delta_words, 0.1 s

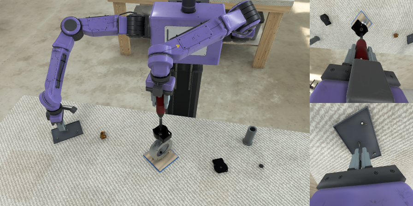R -496 968 783, -5 100 -1, 19 0 -98, 9. L 5 667 649, 0 100 1, -96 -1 29, 35. Camera 1008, -2 72 70, 100 3 0

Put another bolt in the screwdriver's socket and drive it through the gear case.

R right 0 open 1 L down 3 near 1 tipaway 0 close 35
